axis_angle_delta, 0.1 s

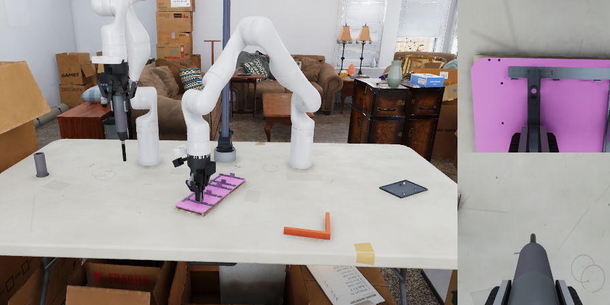R 378 -330 327, -1 -1 -100, -12 -99 1, 38. L 468 -58 47, 0 -1 -100, -91 41 0, 7. Camera 1581 91 585, -94 -4 -33, -5 100 0

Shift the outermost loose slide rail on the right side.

right position: 0.0 0.0 0.1; gripper: 2.8
left position: -0.2 -0.4 0.1; rotation: 0.00 0.00 -1.00 0.5; gripper: 0.0
